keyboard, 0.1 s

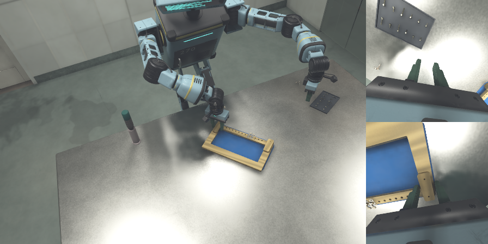R 40 1164 970, 0 100 -1, -86 0 50, 39. L 521 1110 1077, -1 100 0, -51 0 -86, 31. Base. Camera 1197, -9 75 66, 99 12 0

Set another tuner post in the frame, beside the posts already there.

R> r5 x1 L> a10 w1 z33
